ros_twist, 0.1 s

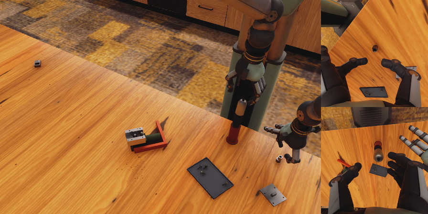R 310 69 1008, -2 -6 -100, 0 100 -6, 64, tips 0 -41 145, 23 40 146, 0 40 146, -23 40 146. L 319 267 828, -11 -11 -99, 70 70 -15, 29, tips 0 24 129, 23 -102 129, 0 -23 131, -23 -101 131. Base. Camera 1122 255 1679, -61 -40 -69, -54 84 0

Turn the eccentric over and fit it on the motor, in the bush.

right_twist: {linear: {x: 0.000, y: 0.000, z: 0.000}, angular: {x: 0.00, y: 0.00, z: 0.00}}
right_gripper: {position: 0.064}
right_thumb: {thumb_x: 0.000, thumb_y: 0.000, thumb_z: 0.000}
right_index: {index_x: 0.000, index_y: 0.000, index_z: 0.000}
right_middle: {middle_x: 0.000, middle_y: 0.000, middle_z: 0.000}
right_ring: {ring_x: 0.000, ring_y: 0.000, ring_z: 0.000}
left_twist: {linear: {x: -0.032, y: -0.004, z: -0.062}, angular: {x: 0.17, y: -0.18, z: -0.54}}
left_gripper: {position: 0.029}
left_thumb: {thumb_x: 0.000, thumb_y: 0.000, thumb_z: 0.000}
left_index: {index_x: 0.000, index_y: 0.000, index_z: 0.000}
left_middle: {middle_x: 0.000, middle_y: 0.000, middle_z: 0.000}
left_ring: {ring_x: 0.000, ring_y: 0.000, ring_z: 0.000}
cmd_vel: {linear: {x: 0.000, y: 0.000}, angular: {z: 0.00}}
